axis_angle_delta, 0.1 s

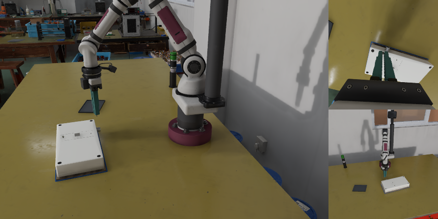R 351 -78 867, 0 -1 -100, -31 95 -1, 5. Camera 314 918 1303, -20 -89 -41, -97 22 0

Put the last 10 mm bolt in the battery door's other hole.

position: 1.4 3.9 -1.1; rotation: 0.03 -0.01 1.00 23.4; gripper: 0.0
